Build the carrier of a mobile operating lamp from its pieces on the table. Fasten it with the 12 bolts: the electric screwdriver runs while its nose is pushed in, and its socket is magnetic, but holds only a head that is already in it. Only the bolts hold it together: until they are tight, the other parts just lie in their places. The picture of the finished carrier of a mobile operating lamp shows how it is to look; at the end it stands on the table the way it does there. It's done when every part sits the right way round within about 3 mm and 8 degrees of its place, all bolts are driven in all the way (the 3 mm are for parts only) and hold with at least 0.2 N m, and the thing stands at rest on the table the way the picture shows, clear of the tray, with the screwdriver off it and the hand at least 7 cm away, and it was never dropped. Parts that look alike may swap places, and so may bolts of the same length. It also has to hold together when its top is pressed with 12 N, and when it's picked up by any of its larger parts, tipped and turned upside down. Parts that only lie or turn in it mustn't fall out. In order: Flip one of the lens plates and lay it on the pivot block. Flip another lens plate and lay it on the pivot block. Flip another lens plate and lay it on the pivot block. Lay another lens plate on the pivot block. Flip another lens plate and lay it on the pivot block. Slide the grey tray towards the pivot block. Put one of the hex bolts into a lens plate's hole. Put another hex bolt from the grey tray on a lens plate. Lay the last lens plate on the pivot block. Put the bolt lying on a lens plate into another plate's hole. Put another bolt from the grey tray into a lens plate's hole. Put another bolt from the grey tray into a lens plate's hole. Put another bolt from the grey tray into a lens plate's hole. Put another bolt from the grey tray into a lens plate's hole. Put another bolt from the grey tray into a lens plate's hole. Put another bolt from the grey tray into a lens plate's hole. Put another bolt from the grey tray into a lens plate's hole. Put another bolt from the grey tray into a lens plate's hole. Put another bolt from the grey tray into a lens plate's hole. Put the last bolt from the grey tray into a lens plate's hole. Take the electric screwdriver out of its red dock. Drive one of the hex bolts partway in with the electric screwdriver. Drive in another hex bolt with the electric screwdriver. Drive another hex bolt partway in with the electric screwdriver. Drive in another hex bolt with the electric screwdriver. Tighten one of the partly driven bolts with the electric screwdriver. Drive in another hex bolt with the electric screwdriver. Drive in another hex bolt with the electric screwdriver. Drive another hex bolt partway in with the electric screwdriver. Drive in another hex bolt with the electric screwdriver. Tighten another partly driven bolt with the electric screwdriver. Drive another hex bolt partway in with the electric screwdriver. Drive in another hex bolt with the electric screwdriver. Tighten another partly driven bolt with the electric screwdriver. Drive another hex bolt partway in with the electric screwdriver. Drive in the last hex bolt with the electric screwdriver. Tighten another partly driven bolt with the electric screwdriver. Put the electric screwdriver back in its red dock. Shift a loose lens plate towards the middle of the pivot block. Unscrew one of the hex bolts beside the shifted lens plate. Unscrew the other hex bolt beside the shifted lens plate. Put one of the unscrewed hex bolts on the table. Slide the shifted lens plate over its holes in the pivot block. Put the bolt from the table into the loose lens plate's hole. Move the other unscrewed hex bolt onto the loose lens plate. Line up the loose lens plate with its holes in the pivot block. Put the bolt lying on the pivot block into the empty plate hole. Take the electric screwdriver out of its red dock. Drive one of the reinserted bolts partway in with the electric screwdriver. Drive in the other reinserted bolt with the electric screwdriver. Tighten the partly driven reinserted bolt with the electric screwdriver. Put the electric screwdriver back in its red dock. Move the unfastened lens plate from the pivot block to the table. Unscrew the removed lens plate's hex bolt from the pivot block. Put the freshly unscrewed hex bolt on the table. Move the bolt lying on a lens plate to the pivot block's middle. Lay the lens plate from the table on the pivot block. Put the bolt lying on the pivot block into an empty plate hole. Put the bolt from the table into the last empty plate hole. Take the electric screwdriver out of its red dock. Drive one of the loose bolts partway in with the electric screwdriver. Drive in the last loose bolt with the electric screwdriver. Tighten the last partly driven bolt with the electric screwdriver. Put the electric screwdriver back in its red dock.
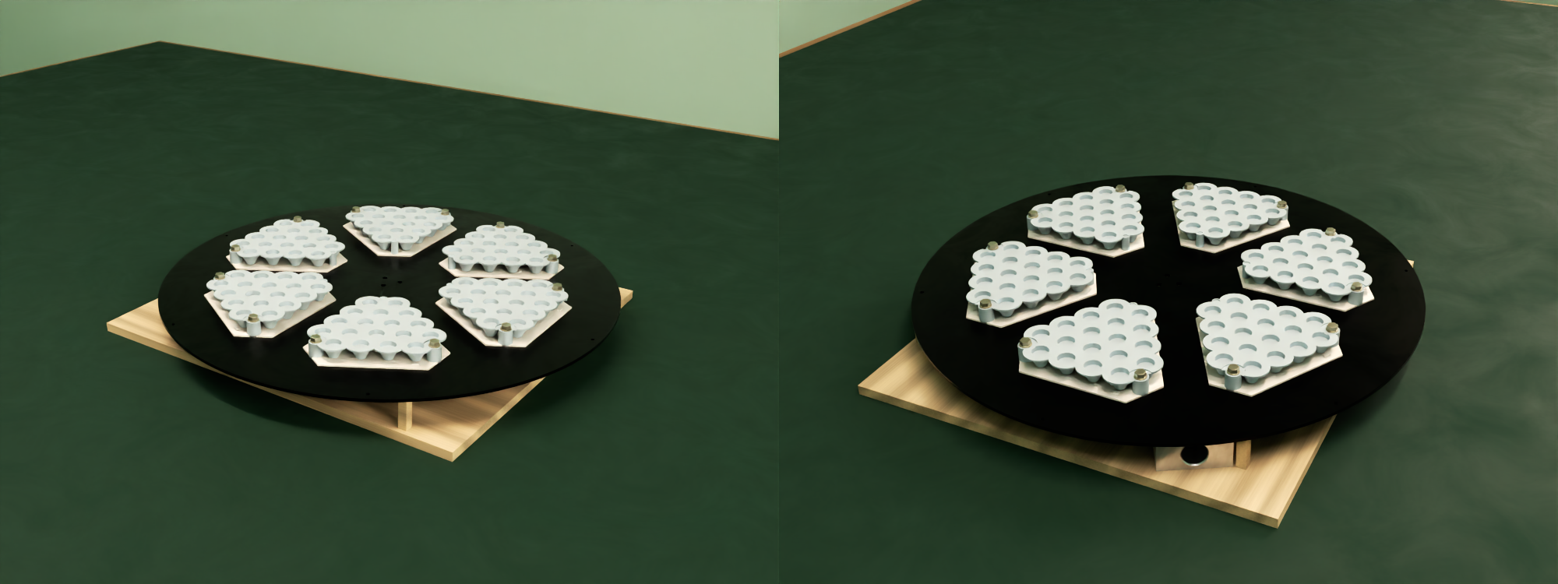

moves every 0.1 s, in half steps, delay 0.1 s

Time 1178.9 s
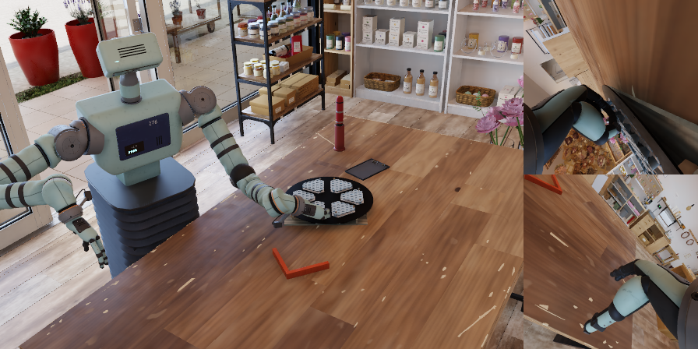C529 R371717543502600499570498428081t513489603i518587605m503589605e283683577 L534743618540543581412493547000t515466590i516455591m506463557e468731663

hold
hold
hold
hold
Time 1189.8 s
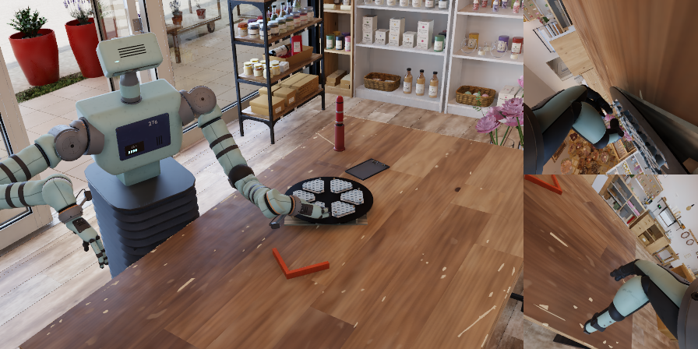C529 R371717543502600499570498428081t513489603i518587605m503589605e283683577 L532738614541542581412495547004t515473590i515448591m505463562e466729659

L494452491
L497466497
hold
hold
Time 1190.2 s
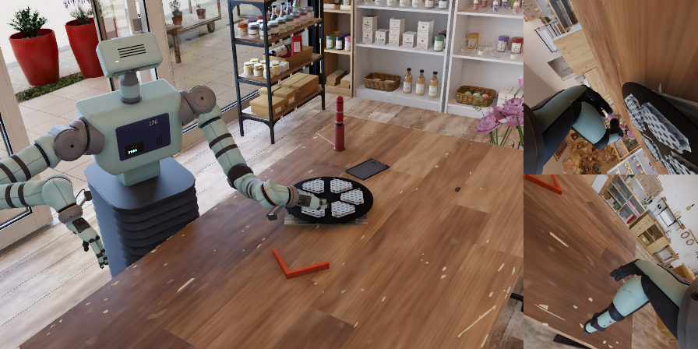C529 R371717543502600499570498428081t513489603i518587605m503589605e283683577 L531729612541542581412495547004t515473590i515448591m505463562e466727656

L500498503
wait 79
Lt500503500i500497500
L506496509497496500500t499508500i499492500
L511496517493490501500t499508501
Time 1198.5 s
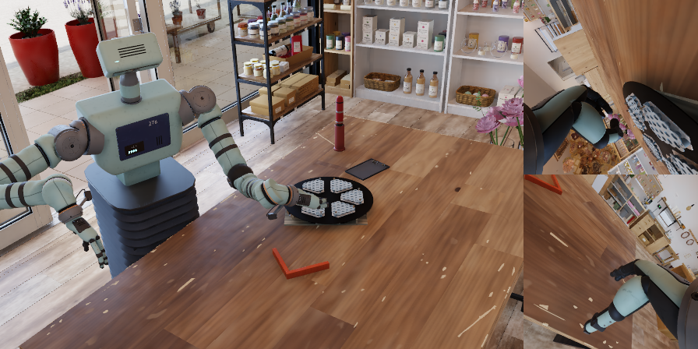C529 R371717543502600499570498428081t513489603i518587605m503589605e283683577 L531729613540542581412495547006t515474590i515447591m505463562e466727656

L517496526487482504500
L522496534482478504500t500502500
L525498540479474504500
L528498543477472505500
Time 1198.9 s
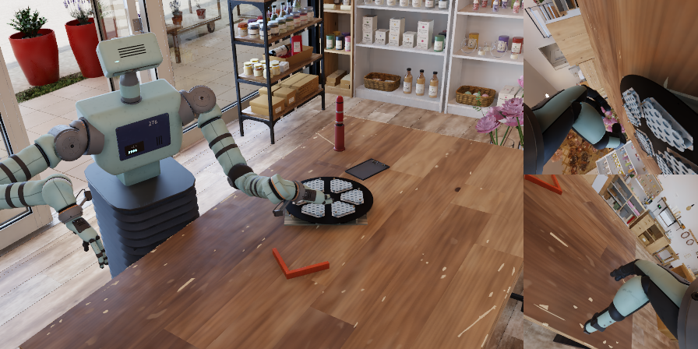C529 R371717543502600499570498428081t513489603i518587605m503589605e283683577 L535729619528552581406497534016t514481591i514440591m505463562e467726655

L529500544477472505500
L529502544476472504500
L525502543476474504500e516490502
L524500541477474505500
